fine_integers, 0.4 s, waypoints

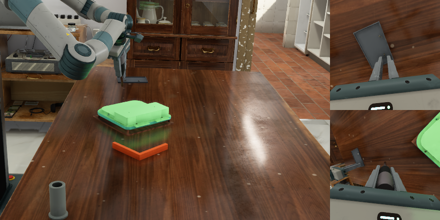R 477 -23 139, 5 50 -86, -35 -80 -49, 35. L 477 288 34, -1 -1 -100, -13 -99 1, 16. Base. Camera 543 -1973 654, 6 94 -33, 100 -5 4
47670,-2322,13940,-25678,4852,637,3500,47698,28820,3399,31272,-2064,-90,1577,0,0,0

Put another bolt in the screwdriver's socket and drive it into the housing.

47667,-2350,14031,-25743,4873,602,2505,47703,28907,2890,31271,-2074,-87,1307,40,-42,-4
